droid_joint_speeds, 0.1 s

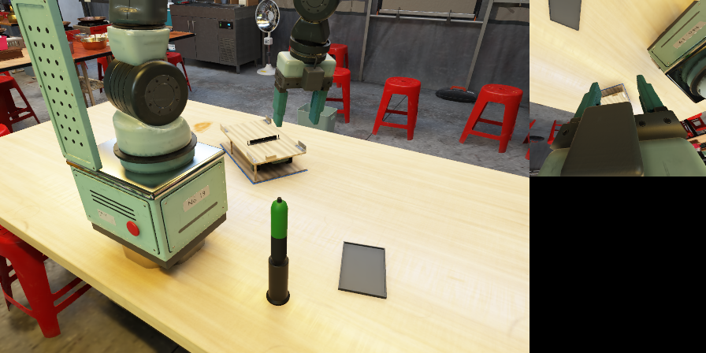R joints 11 4 -53 133 14 53 57, 157 -264 319, 6 17 -98, -76 64 6, 66. Camera -430 -567 579, 72 46 -51, 54 -84 -1

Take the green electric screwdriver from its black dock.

[0.34, -0.05, -0.15, 0.09, -0.08, -0.18, -1.11, 0.30]
